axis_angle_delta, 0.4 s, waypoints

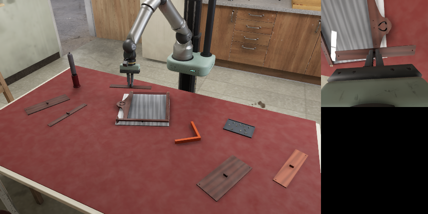R 599 -128 872, 21 7 -98, 34 -94 0, 7. Base. Camera 1683 554 1616, -74 -33 -58, -41 91 0

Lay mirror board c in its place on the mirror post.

position: 2.7 10.2 -2.3; rotation: -0.04 0.08 1.00 1.9; gripper: 0.0
